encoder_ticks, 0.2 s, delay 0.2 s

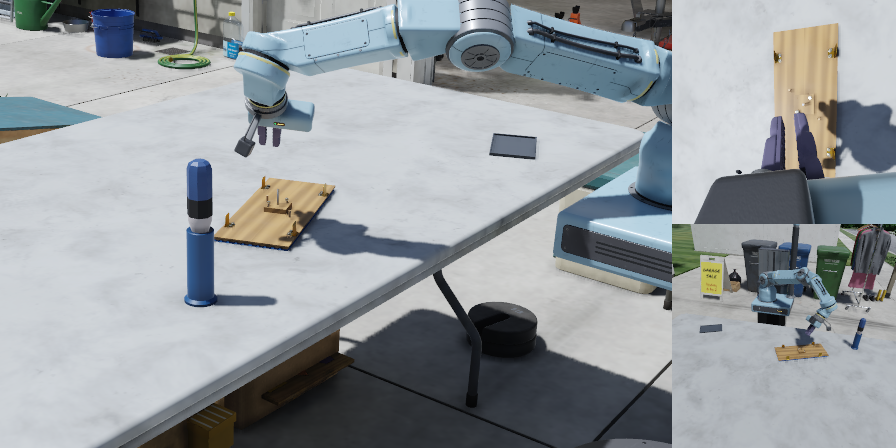R joints -56 70 -42 48 -19 81 73, 646 383 145, 36 -45 -82, -84 -54 -8, 11. Torso joints 507. Base. Camera -469 1702 680, 55 -75 -37, -80 -60 4
1408,2846,1570,2594,1837,2967,2880,11,507,0,0,2048

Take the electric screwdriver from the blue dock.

1414,2843,1582,2587,1822,2977,2880,11,555,0,0,2048
